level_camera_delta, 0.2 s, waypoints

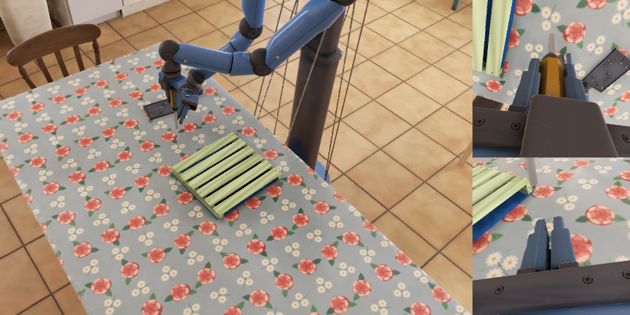R -203 1335 1430, -28 29 -91, -96 -12 26, 9. L -204 1169 1355, 0 100 0, -78 0 63, 29. Base. Camera 1414, 2 74 68, 100 -2 0

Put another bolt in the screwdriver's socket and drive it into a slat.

R484504522522479510501 L500509453500500500472 B500500500
